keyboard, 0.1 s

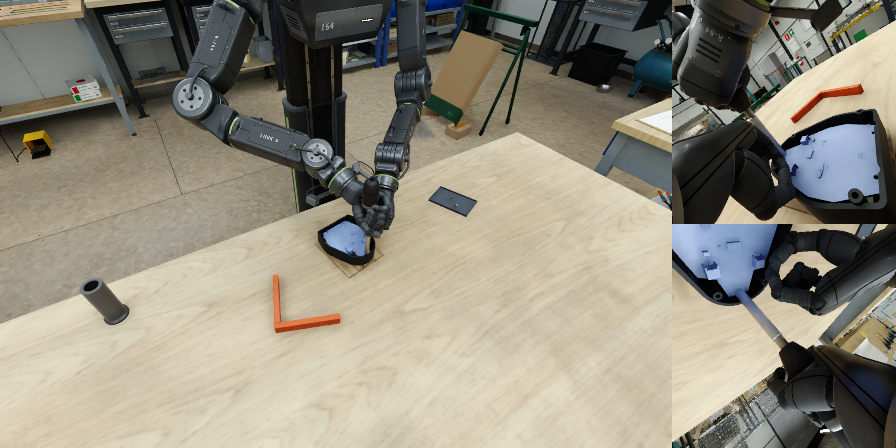R 76 464 448, 21 17 -96, 88 40 26, 0, tips 31 55 86, 16 29 61, 5 28 61, -7 24 59, -19 27 57. L 68 576 550, -20 93 -31, 13 34 93, 0, tips 14 -35 89, 16 -42 91, 6 -38 53, -8 -36 47, -18 -35 43. Base. Camera 617, -1 70 72, 100 1 0

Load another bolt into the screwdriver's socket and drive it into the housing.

R> r8 index 2 0 0
